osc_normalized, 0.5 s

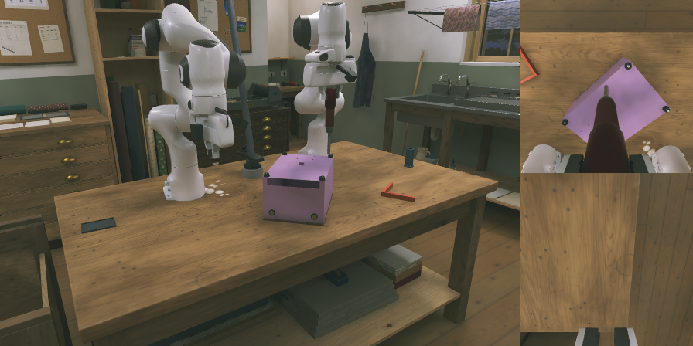R 611 -461 330, 0 0 -100, 100 0 0, 13. L 557 -3 439, 0 1 -100, 0 -100 -1, 36. Camera 1519 -845 592, -82 48 -32, 51 86 -3

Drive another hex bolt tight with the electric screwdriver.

[0.000, 0.001, 0.000, 0.000, 0.000, 0.000, 0.68, 0.231, -0.323, -0.138, 0.000, 0.000, 0.000, 0.33]
